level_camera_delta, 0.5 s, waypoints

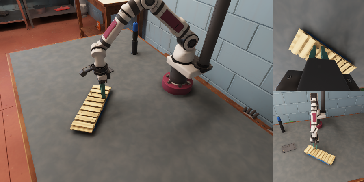R -144 637 701, 0 100 0, 35 0 -94, 16. Camera 685, 3 66 75, 100 -4 0

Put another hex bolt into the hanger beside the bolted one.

R499491501500499500500
